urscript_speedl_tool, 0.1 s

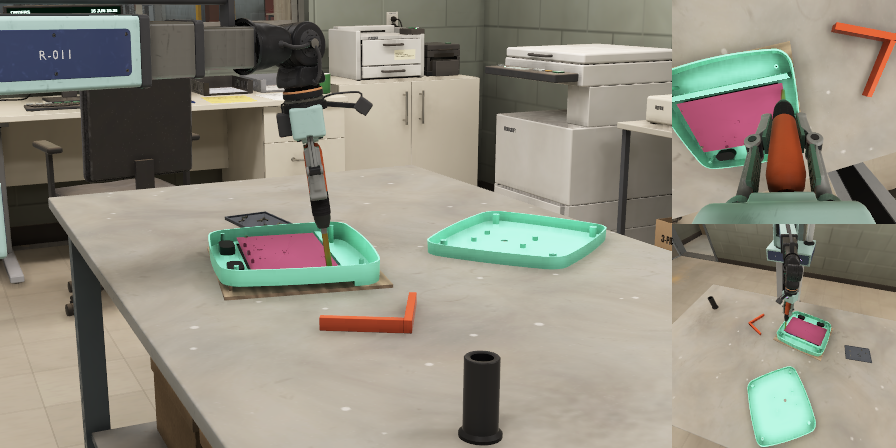R -34 309 1536, 13 99 -1, 6 -2 -100, 30. Base. Camera 473, 0 23 97, 100 1 0

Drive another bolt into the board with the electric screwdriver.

speedl(in_tool([0.000, 0.011, 0.000, 0.10, -0.07, -0.02]), a=5)
rq_move(203)
set_base([0.000, 0.000, 0.00])
